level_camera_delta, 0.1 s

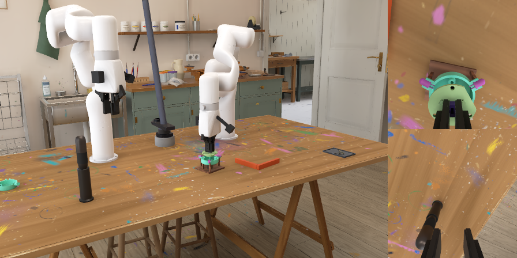R -274 205 1181, 0 100 0, 82 0 -57, 28. L 52 416 1418, -1 100 1, -57 1 -83, 6. Camera 516, -1 24 97, 100 3 0

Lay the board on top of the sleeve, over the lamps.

R500500500 L500503500500501500499
